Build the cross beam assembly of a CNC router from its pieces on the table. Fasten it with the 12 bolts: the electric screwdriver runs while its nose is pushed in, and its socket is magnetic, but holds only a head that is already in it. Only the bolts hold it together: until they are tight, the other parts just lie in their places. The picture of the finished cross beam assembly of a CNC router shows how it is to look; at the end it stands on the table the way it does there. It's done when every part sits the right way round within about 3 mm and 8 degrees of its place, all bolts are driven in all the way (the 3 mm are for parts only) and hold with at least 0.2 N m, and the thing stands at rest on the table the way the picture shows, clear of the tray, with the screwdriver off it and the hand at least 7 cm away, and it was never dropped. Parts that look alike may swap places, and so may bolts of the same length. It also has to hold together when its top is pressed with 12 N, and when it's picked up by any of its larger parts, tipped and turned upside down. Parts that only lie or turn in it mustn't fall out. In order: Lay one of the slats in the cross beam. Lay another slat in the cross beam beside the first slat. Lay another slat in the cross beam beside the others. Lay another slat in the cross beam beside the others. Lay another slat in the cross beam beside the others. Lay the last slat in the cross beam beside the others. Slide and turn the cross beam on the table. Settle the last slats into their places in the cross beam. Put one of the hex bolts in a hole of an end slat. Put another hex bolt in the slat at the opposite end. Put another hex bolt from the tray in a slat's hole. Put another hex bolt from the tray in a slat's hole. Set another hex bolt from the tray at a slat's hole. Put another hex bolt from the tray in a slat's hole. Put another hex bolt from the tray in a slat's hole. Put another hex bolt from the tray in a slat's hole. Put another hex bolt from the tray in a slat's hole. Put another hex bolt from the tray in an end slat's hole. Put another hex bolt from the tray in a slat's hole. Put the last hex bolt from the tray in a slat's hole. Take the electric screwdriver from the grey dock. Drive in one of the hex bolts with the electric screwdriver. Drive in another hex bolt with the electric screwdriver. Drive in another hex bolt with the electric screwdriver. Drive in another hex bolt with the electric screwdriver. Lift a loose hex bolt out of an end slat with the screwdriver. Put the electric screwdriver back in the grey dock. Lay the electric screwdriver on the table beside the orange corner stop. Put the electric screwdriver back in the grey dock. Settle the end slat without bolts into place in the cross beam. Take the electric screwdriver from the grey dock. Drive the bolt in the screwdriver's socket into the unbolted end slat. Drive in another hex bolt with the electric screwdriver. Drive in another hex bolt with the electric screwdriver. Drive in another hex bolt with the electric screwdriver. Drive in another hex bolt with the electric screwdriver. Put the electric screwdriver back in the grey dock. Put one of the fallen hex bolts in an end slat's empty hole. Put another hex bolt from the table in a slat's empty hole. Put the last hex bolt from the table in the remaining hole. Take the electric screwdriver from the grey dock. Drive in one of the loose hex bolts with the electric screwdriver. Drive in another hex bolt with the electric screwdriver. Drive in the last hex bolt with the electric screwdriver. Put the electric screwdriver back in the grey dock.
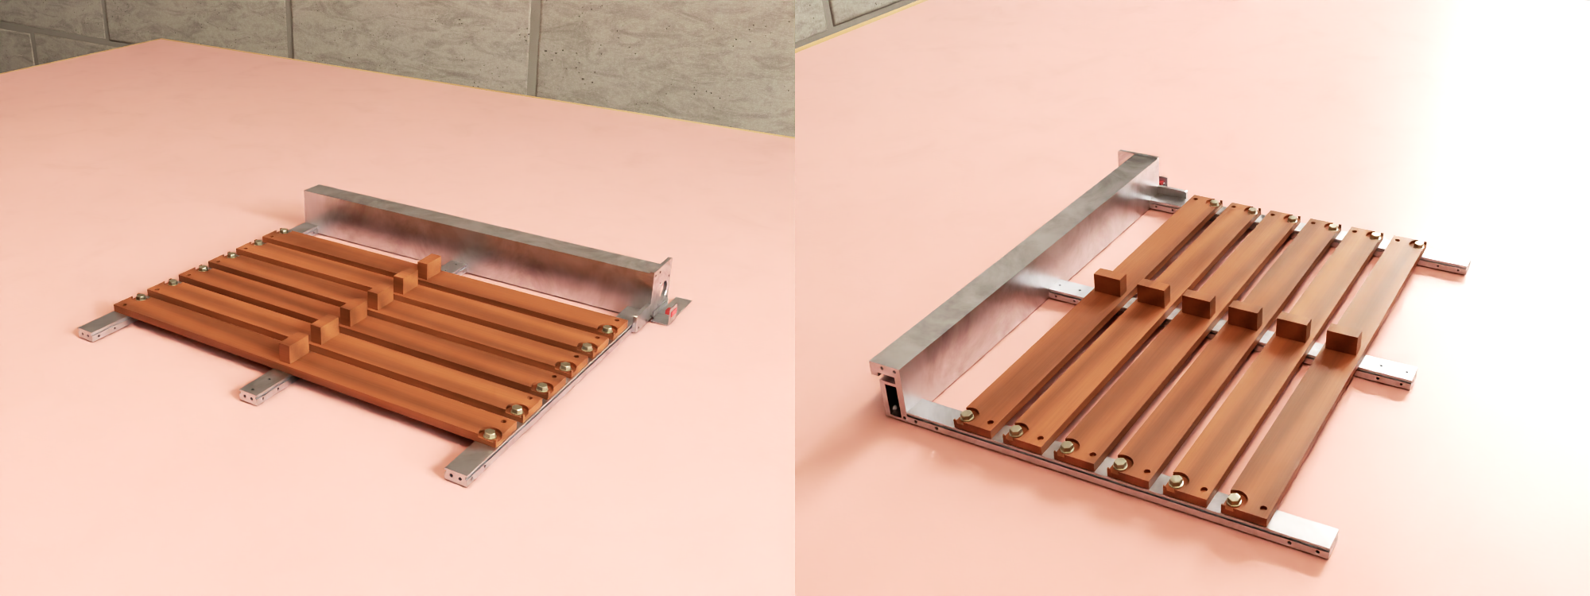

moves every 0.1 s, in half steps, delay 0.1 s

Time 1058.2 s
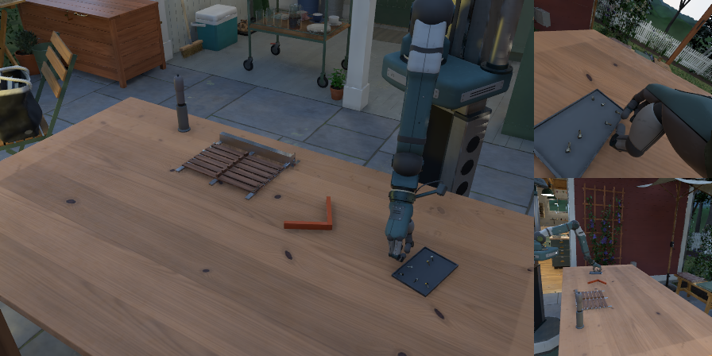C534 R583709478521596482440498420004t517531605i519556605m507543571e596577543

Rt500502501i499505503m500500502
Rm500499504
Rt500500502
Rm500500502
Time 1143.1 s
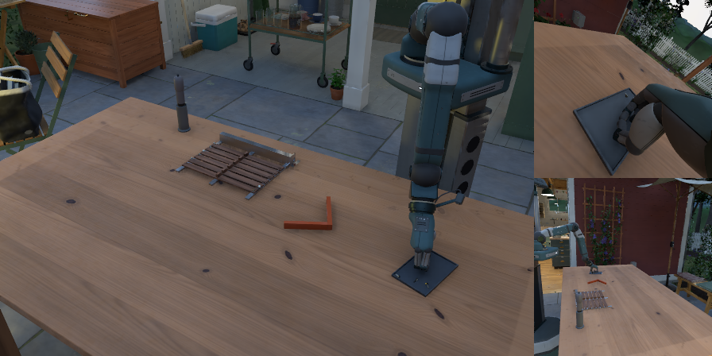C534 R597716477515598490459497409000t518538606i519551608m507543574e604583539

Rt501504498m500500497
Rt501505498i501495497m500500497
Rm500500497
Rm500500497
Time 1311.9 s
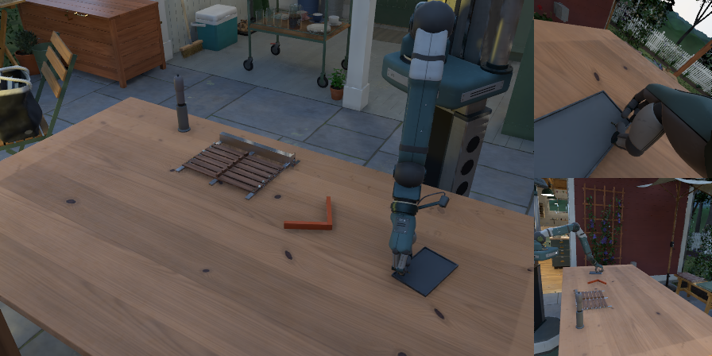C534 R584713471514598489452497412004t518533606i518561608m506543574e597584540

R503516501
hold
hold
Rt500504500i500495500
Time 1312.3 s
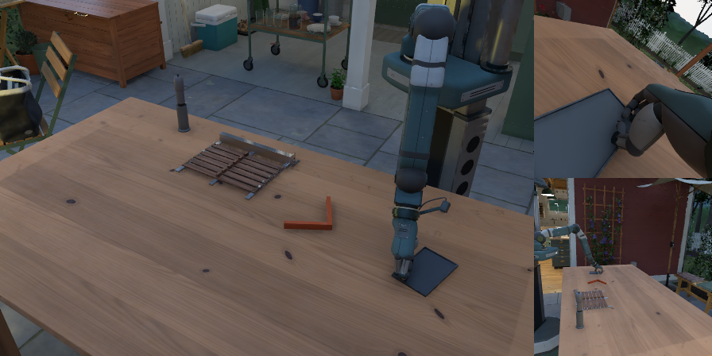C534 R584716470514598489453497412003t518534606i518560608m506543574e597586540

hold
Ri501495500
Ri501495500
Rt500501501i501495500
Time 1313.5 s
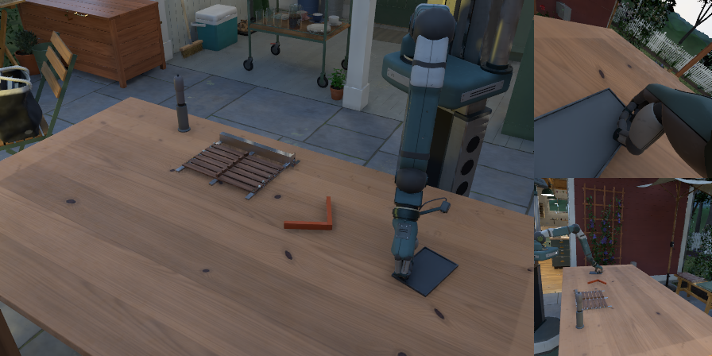C534 R584716470514598489453497412000t518539606i519552608m507544572e597586540

Rm500500497
Rm500500497
Rm500500497
Rm500500497
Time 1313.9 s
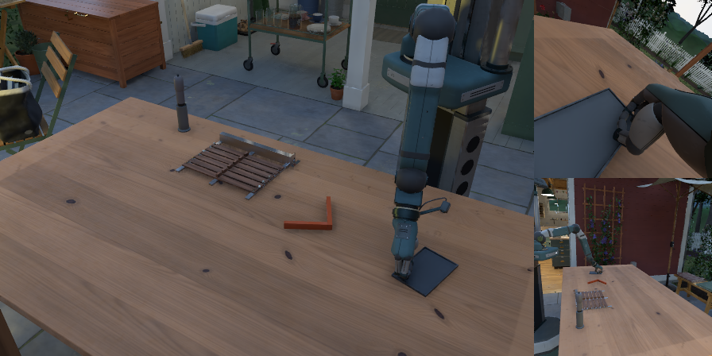C534 R584716470514598489453497412000t518539606i519551608m507544569e597586540

R501498502m500500497
R499494503m500500497
R500490500m500500497
R500486500m500501498
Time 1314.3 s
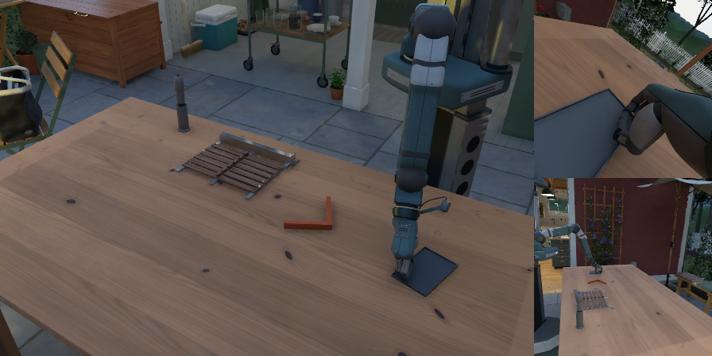C534 R584715471514598489453497412000t518539606i519551608m507544565e597585540

R500484500
R500488500m500501499
hold
hold
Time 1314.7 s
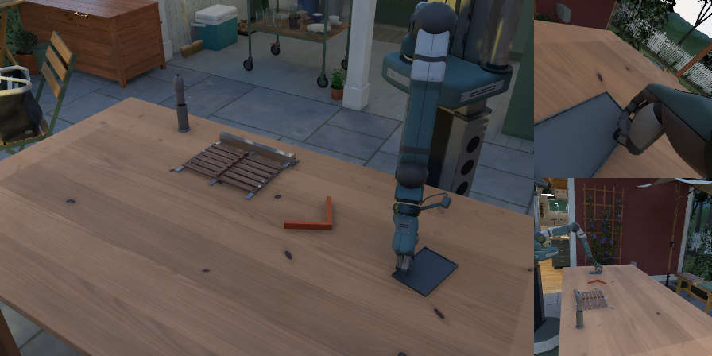C534 R584713471514598489453497412000t518539606i519551608m507545563e598583540

hold
hold
Ri501494496
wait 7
R500498500
R500484500
R498464501
R481452510500504500500
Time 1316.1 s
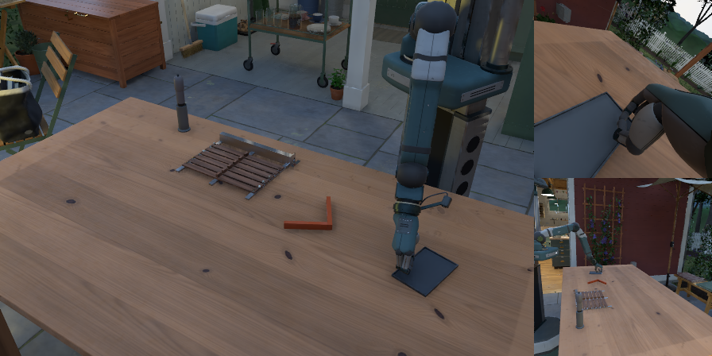C534 R584711470514598489453497412000t518539606i519551608m507545563e598582541

R454450525500510500500
R430464538499516498500
R415484548499520498500
R410496556500520500500
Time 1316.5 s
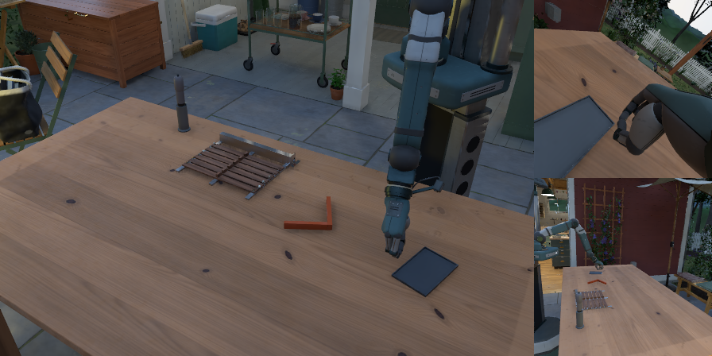C534 R575702475513598487447496416000t517539606i519551608m507545563e594573545

R410500557500520500500
R413502563499522498500
R413502567499522498500
R415500571502522499500
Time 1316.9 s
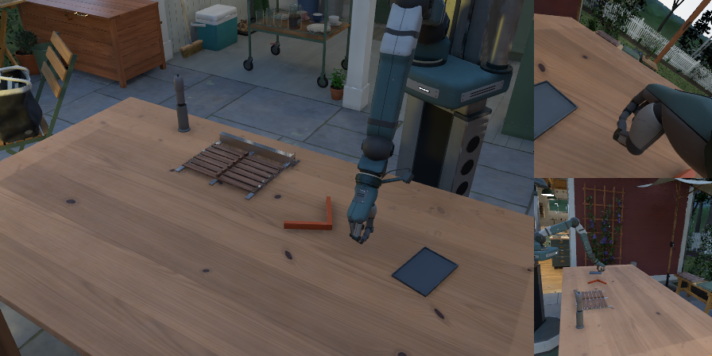C534 R557701487512598485434496425000t517539606i519551608m507545563e584571551

R419498573500522500500
R423496576499524498500
R425496579499524498500
R426498583500522500500
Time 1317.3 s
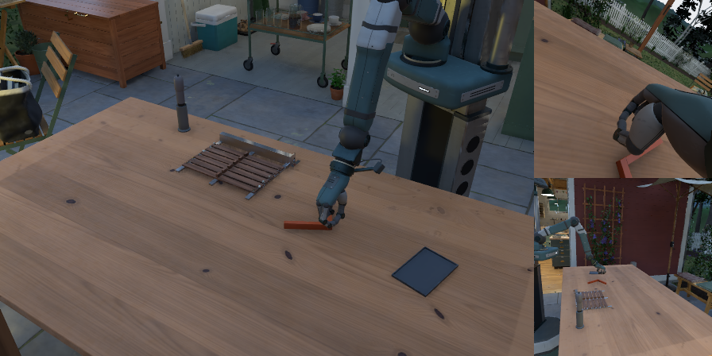C534 R539701503510598482422497438000t517539606i519551608m507545563e574569558

R430502585500522500500
R436500587500524500500
R440500591499524498500
R446500593500524500500
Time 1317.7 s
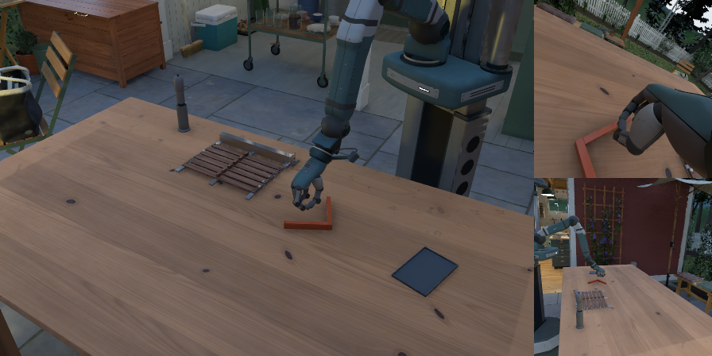C534 R525701520508598480412497453000t517539606i519551608m507545563e565568567

R449502596500524500500
R453502598500524500500
R457502602500524500500
R463502604500524500500
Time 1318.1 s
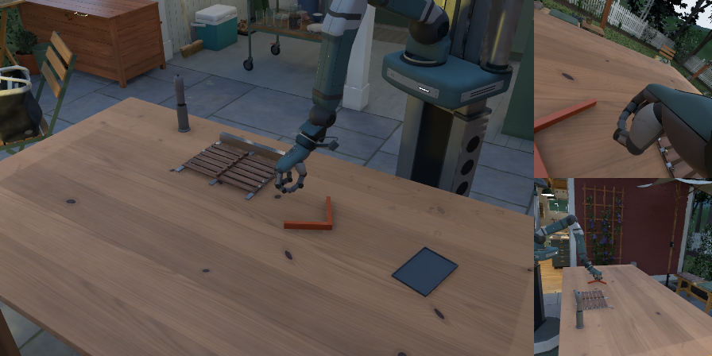C534 R513701543504597478404498471000t517539606i519551608m507545563e556566580

R466502605500524500500
R471500606500524500500
R476500611500526500500
R482500605500524500500
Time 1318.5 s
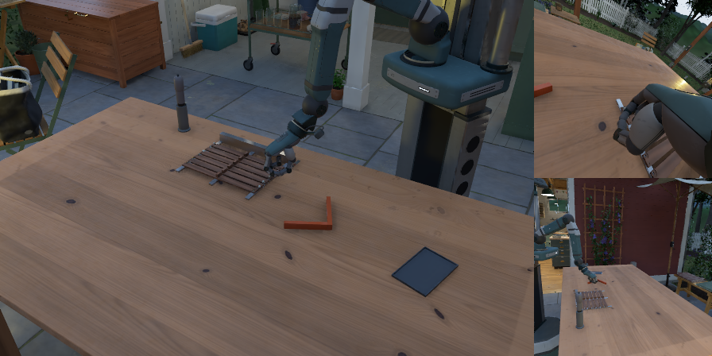C534 R506701565500597477401498490000t517539606i519551608m507545563e551565592

R488502595502520499500
R493512579502516499500
R495524562500514500500
R496530539500508500500
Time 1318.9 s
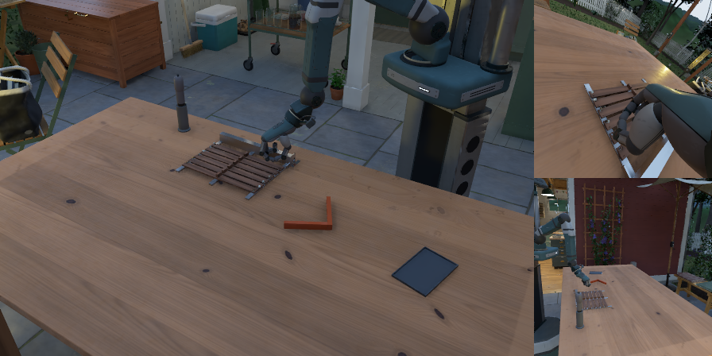C534 R504702582498597477400498503000t517539606i519551608m507545563e548565600

R497530520
R498522508
R499510503500500500500
hold
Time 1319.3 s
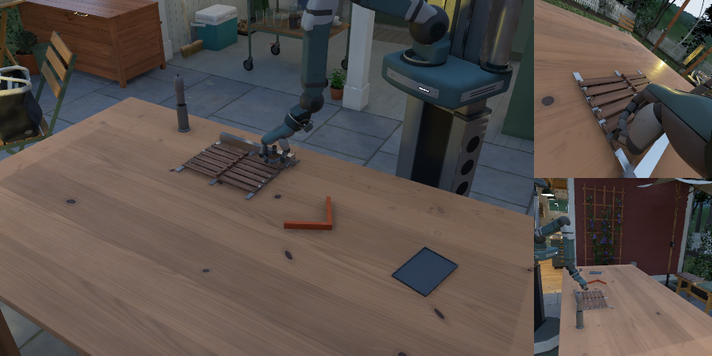C534 R503708587497597478400498507000t517539606i519551608m507545563e544571603

hold
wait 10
R501504490500498500500
R505508475500494500500
R505514475500494500500
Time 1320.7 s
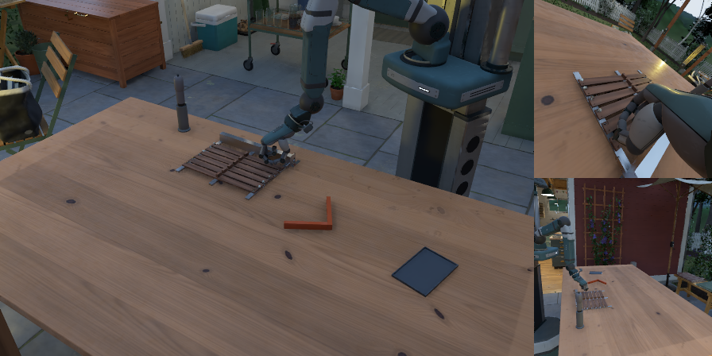C534 R503709586497597478400498506000t517539606i519551608m507545563e544571602

R503516485
R501514493
R501510497t501504498
hold
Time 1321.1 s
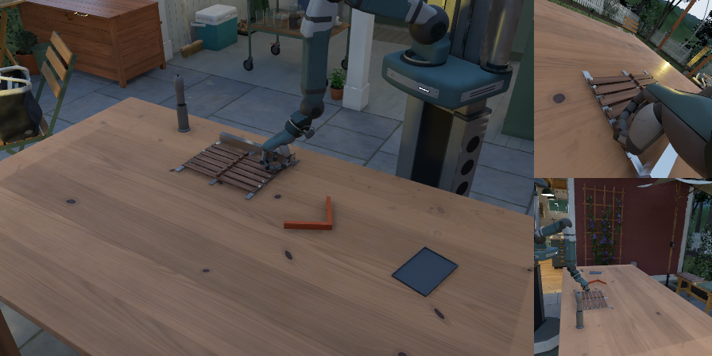C534 R504712583498597477400498504000t517539606i519551608m507545563e544574600

R500502500
Ri501494495
hold
hold
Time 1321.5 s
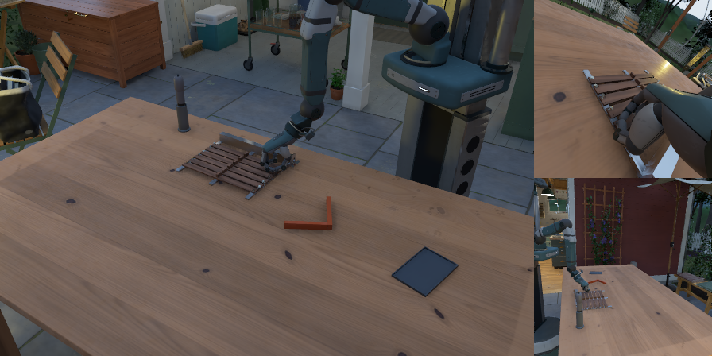C534 R504713583497597477400498504000t518538606i519551608m507545563e543575599

R500500500
hold
Rt500504499i501495497
Rt500501500i500498499
Rt500499500i500501500
Rt500497500i499503500
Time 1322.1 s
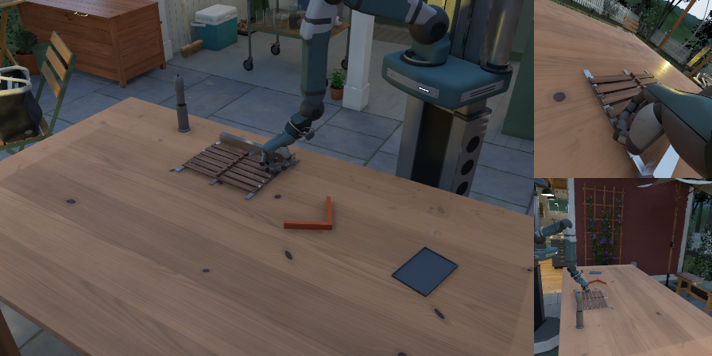C534 R504713583497597477400498504000t518538606i519551608m507545563e543575599

Rt500495501i499505500
Rt500497500i499507500m500500502
Rt500499500m500499505
Rt500501500m500500506
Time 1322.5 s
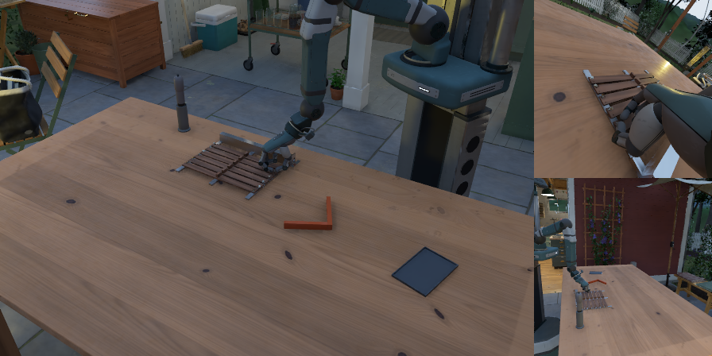C534 R504713583497597477400498504001t517534607i518557608m507545564e543575599

Rm499500506
hold
hold
Rm500500502
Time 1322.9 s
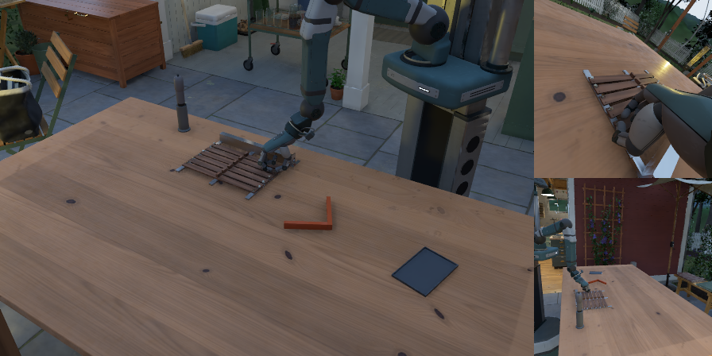C534 R504713583497597477400498504001t518535607i518559608m506544570e543575599

Rm500500502
R500498500m500500502
R500494500m500500502
R500492500
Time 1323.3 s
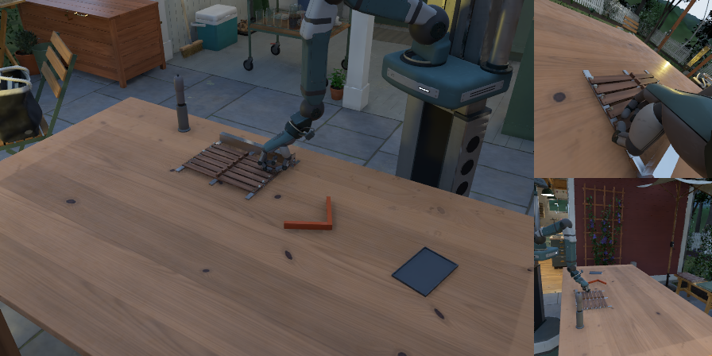C534 R504713583497597477400498504001t518535607i518559608m506544572e543575599

R501492502t500504500i501495500m500499502
R501496511500502500500
R501500520500504500500i501495500m500500501
R501504522500504500500t500503500i500495500
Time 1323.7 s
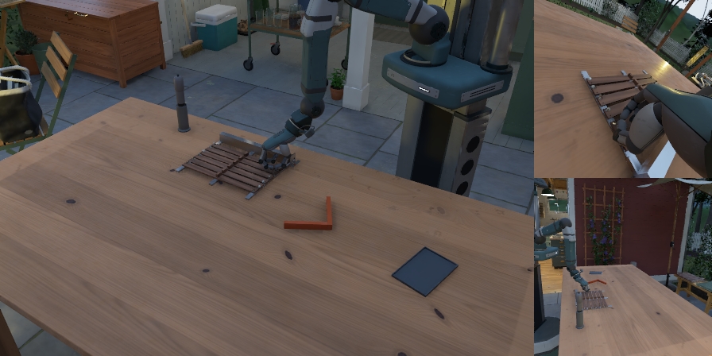C534 R504711584497597477400498505000t518539607i519555608m506543574e544574600

R501506518500504500500t500503500
R501506511t500504500
R500502504t500502498i500497498m500500499
Ri501497498m500500497
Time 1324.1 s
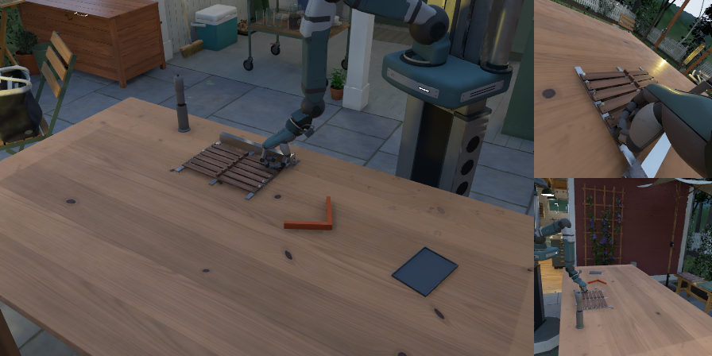C534 R505712587497597477400498507000t517541607i519553609m506543574e543575602

hold
Rm500500497
hold
Rm500500498
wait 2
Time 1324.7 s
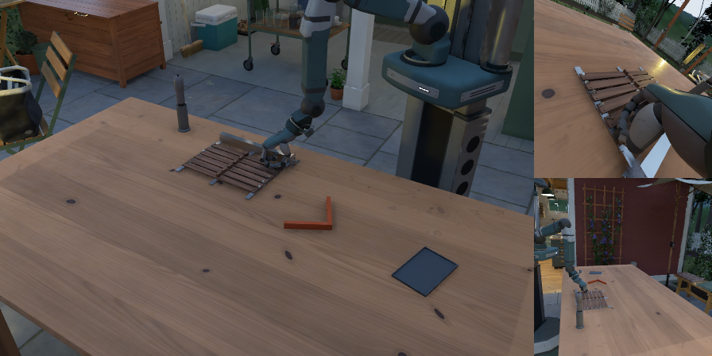C534 R504712587497597478400498507000t517540606i520552608m506544569e543574602

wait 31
R498502501
R497506499
R498506496
R499504494
R501502493500498500500
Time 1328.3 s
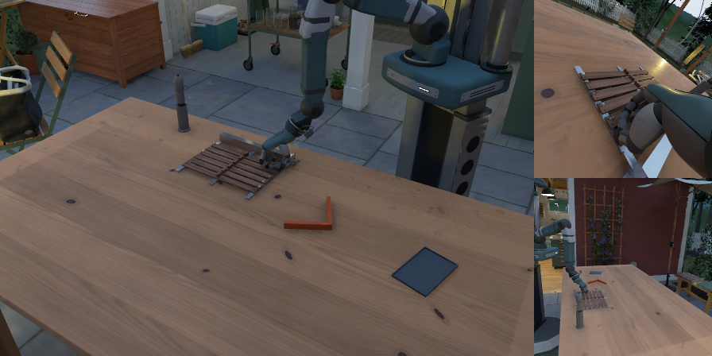C534 R504713587497597477400498507000t517540606i520552608m506544569e543575602

R501502493
R501502493500498500500
R500500491
R500498491500498500500
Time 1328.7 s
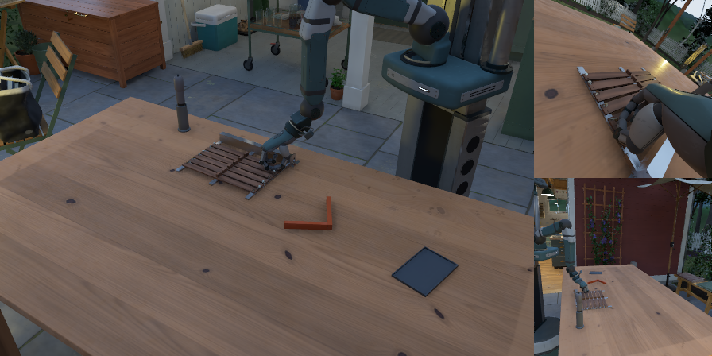C534 R504714586497597477400498506000t517540606i520552608m506544569e543576601

R501496493i500498499
R501496493500498500500
R501498493
R500494496
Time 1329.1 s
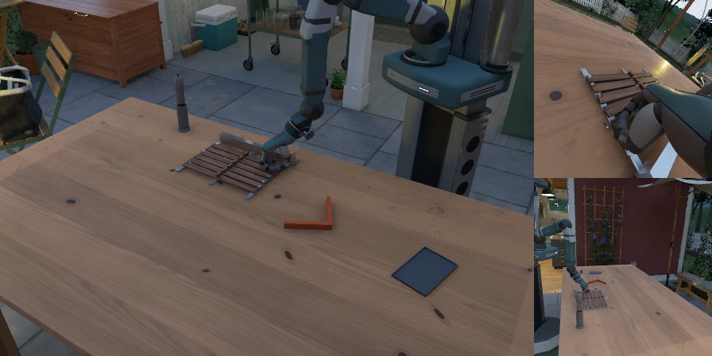C534 R504713584497597477400498504000t517540606i519551608m506544569e543575600

R500488500
R498482513500502500500
R495482525500506500500
R496488522
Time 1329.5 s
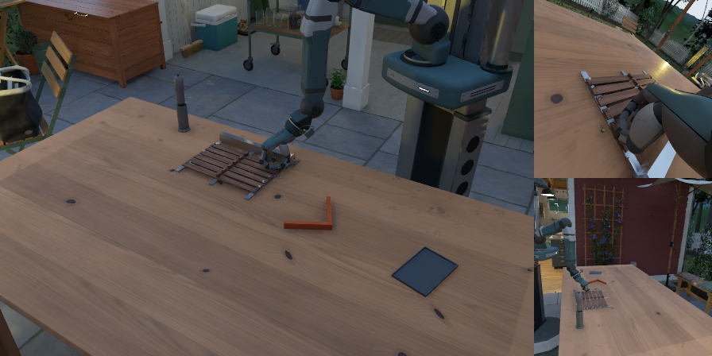C534 R504711584497597477400498505000t517540606i519551608m506544569e544573601

R499496510500502500500
hold
R500500500
hold
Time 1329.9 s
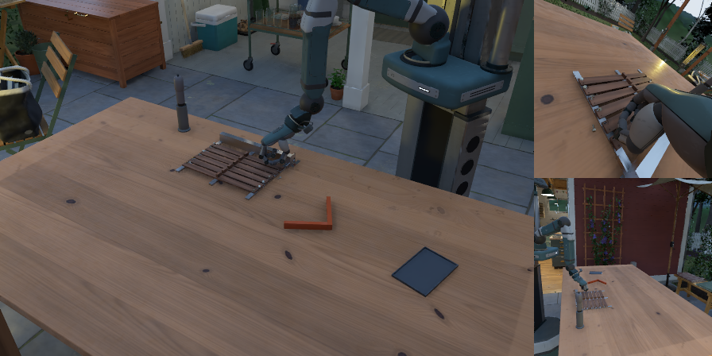C534 R503709587497597477400498507000t517540606i519551608m506544569e544572603

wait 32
R500490500
R500474500
R500462500
R502458499
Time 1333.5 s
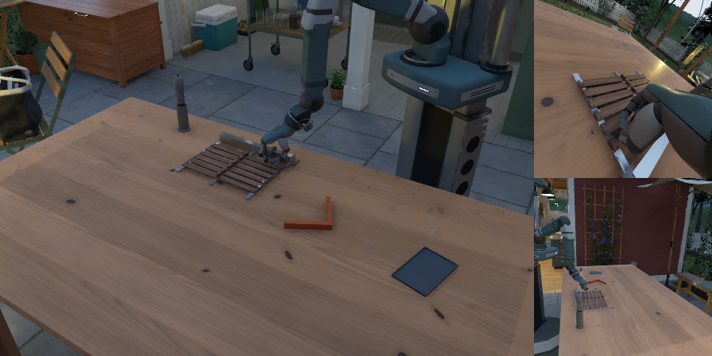C534 R503707587496597477400498507000t517540606i519551608m506544569e545569603

R502470499
R502488499
R500498500
hold
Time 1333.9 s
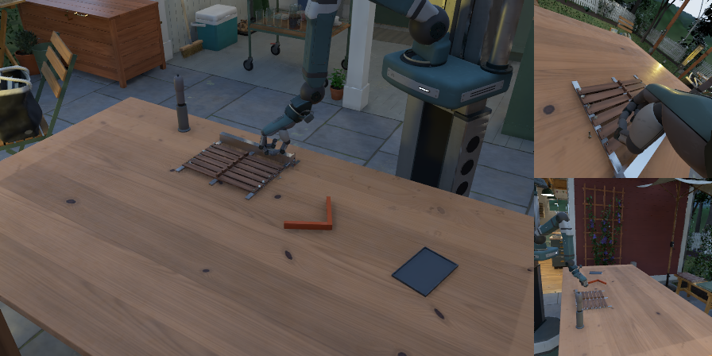C534 R504700587496597477400498507000t517540606i519551608m506544569e548563603

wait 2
Rt501500502i499501503m500500502
Rt501492510i498514513m499500514
Rt499471518i497534518m498513539
Rt497458516i501544513m498543551
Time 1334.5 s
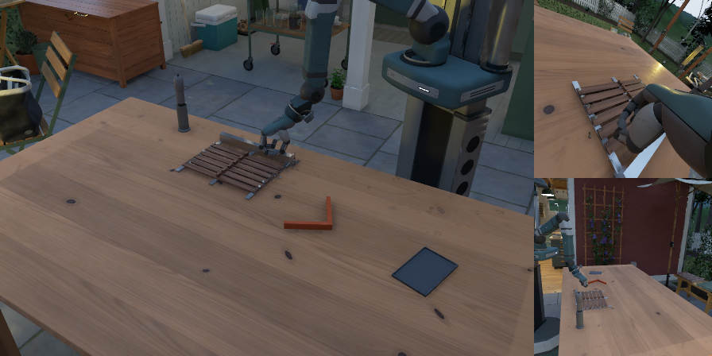C534 R504700587497597477400498507000t518539609i518555614m506543573e548563603

Rt498462507i503535503m499554538
Rt500477500i504518498m500543516
Rt500488498i503509498
Rt499493498m500513500
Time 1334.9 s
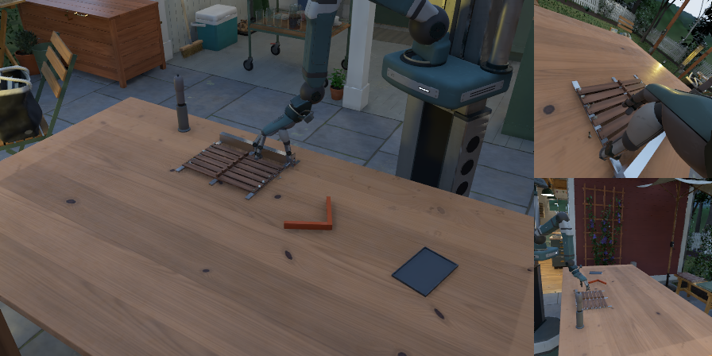C534 R504700587497597477400498507086t516495625i519599626m504593626e548563603

hold
Rt499502501i500497501m500502500
R498484501504496503500t500503501
R497464504509488509500i500497501m500497500
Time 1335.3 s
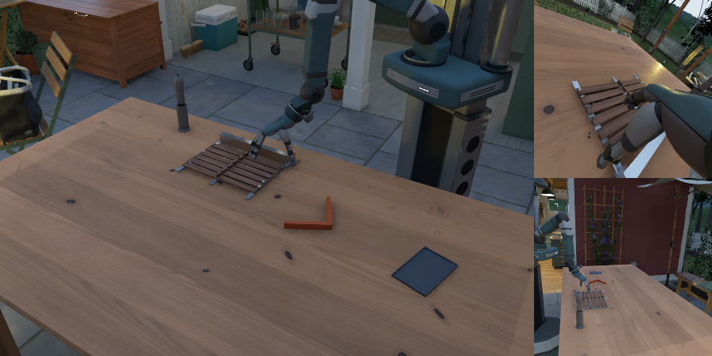C534 R504700587497597477400498507096t515489623i521605624m504605626e548563603

R495452507514482513500
R489446508517478516500
R481450510521476518500
R472456515523478517500
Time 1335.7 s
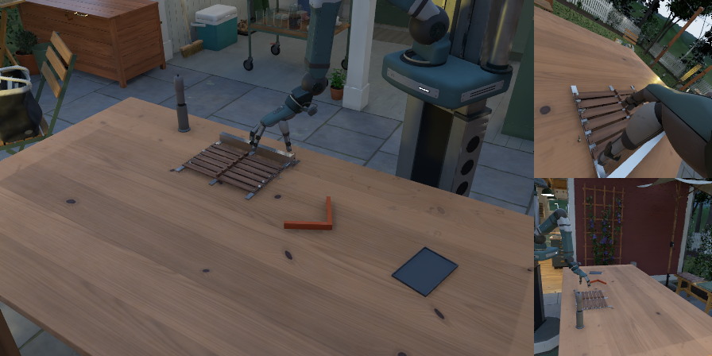C534 R502691589490599486401489494095t515492624i521602625m504602626e553556605

R465470519523480517500
R460482522524480519500
R456492524527480520500
R456496528527482520500
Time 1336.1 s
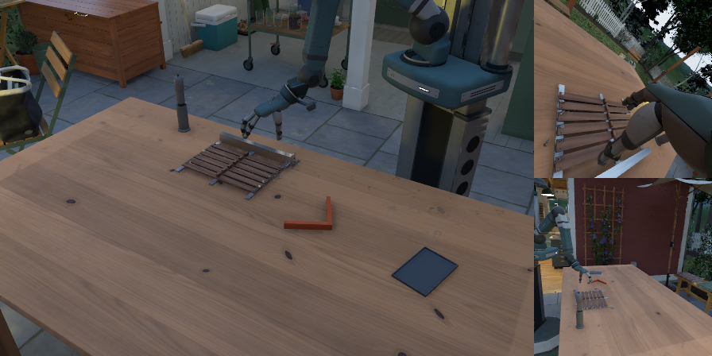C534 R494684593477597501405478476095t515492624i521602625m504602626e555553607

R456498528527484520500
R461498528527484517500
R459496529527484517500
R461494528528486519500
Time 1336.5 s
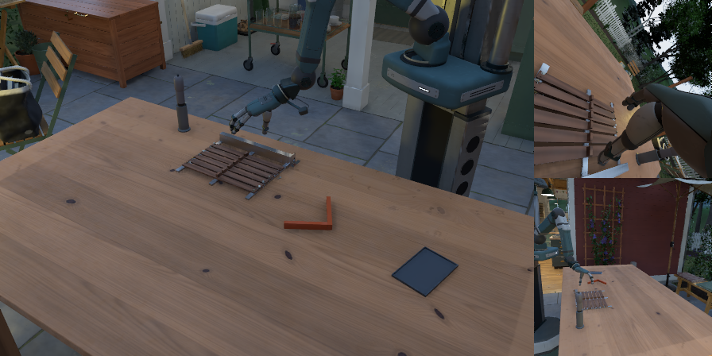C534 R484683600463591517413473458095t515492624i521602625m504602626e552557610

R461496528530486518500
R462496527529486516500
R464494526529488516500
R464492526530488518500
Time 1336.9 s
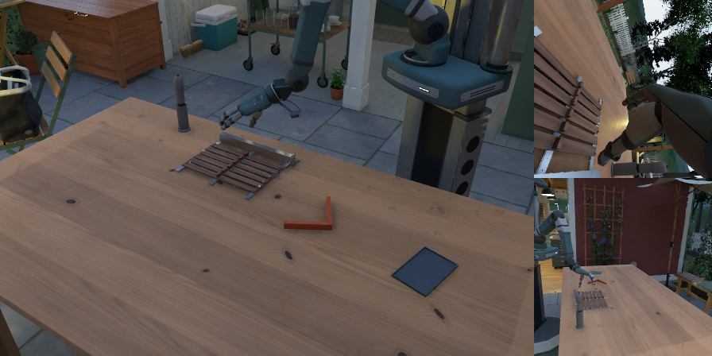C534 R475681606449580531422473443095t515492624i521602625m504602626e549561612

R465492528532488517500
R463492529532490517500
R462492532532492517500
R462494532534492516500
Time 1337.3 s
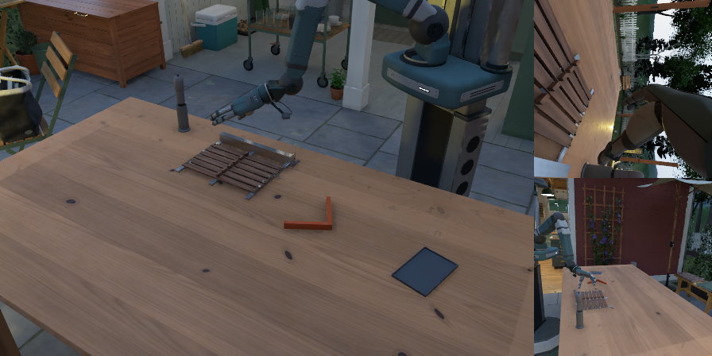C534 R466679612437564544431479431095t515492624i521602625m504602626e546565614

R461492533533492514500
R460490535533494514500
R461490537533496514500
R462490539533496514500
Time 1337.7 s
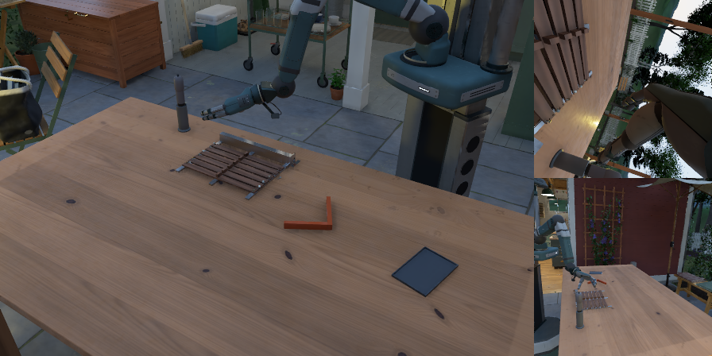C534 R457676620428544554437490423095t515492624i521602625m504602626e543570616

R459490542535498515500
R455490547534500513500
R453492552528502510500
R452496558520506507500
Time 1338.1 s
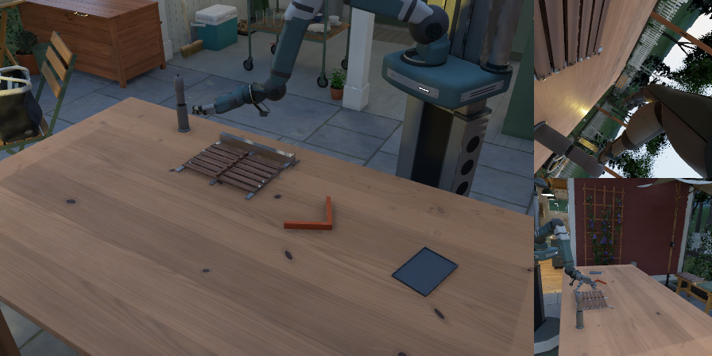C534 R448673629424521561438503421095t515492624i521602625m504602626e540576620

R454496554512506505500
R463498549505506502500
R473498538500506500500
R479498529
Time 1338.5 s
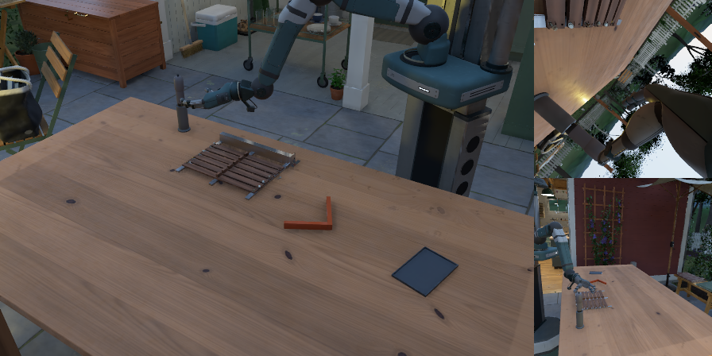C534 R438672641426512566435509425095t515492624i521602625m504602626e538582625

R487498518500502500500
hold
hold
hold
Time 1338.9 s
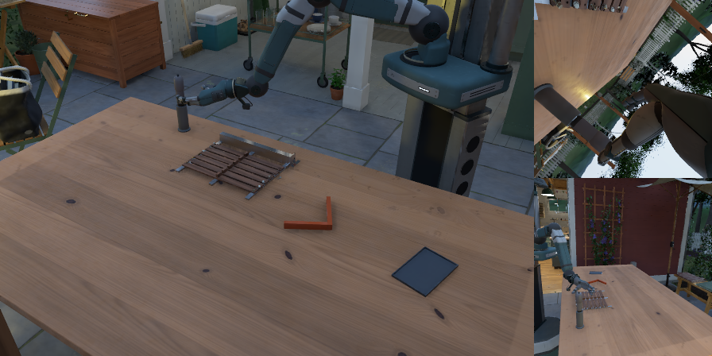C534 R435672646427512568433509426095t515492624i521602625m504602626e538584627

hold
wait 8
R491500509500502500500
R480502522
R468504538500506500500
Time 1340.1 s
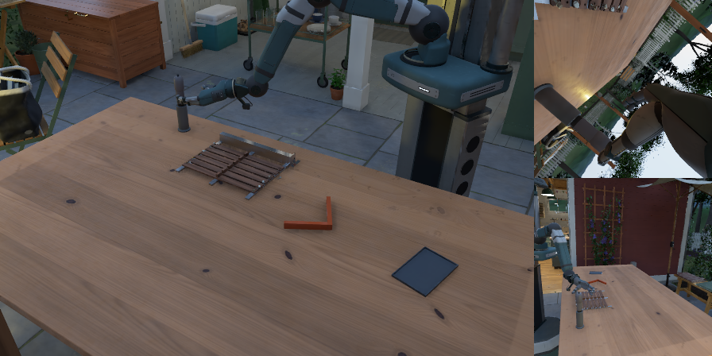C534 R435672646428512568433509427095t515492624i521602625m504602626e538584627

R458504548500506500500
R452506555500508500500
R451508561500508500500
R453508557500508500500
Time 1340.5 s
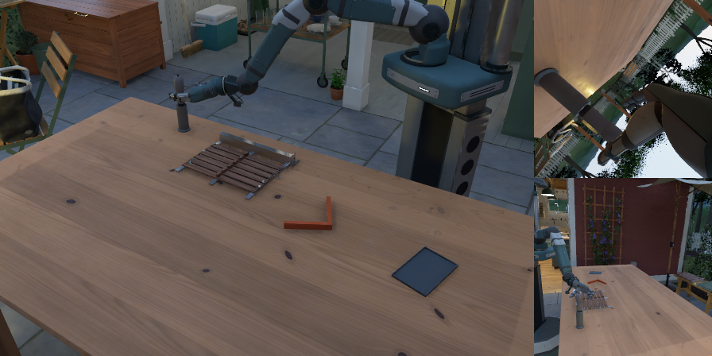C534 R426673657431512571429509430095t515492624i521602625m504602626e537591632

R460508551500506500500
R465506541500506500500
R471504534
R478504528500504500500
